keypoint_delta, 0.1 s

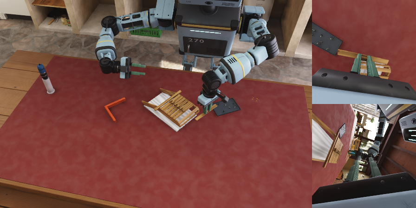R -101 999 1162, 98 0 -21, 11 -86 49, 30. L 227 1106 960, 0 100 0, -77 0 -64, 17. Base. Camera 1241, -2 74 67, 100 3 0

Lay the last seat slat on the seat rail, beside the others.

R500501500500500500500500500 L452496514506500503494500495 B500500500
